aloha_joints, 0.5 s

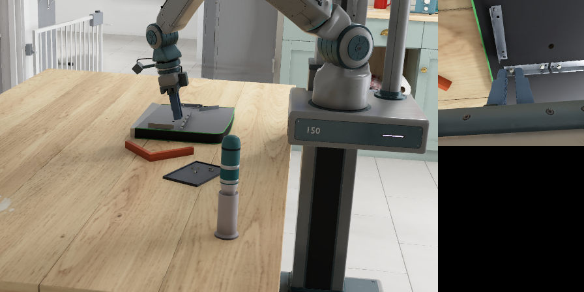R joints 59 51 -48 109 42 55 141, 24 -435 69, 0 22 -98, -100 1 0, 11. Torso joints 505. Base. Camera 1964 -151 581, -95 -8 -29, -10 99 4
[1.027, 0.892, -0.833, 1.900, 0.741, 0.959, 2.456, 0.10, 0.505, 0.000, 0.000, 0.000]

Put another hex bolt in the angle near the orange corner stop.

[1.007, 0.862, -0.835, 1.905, 0.693, 0.951, 2.388, 0.10, 0.505, 0.000, 0.000, 0.000]
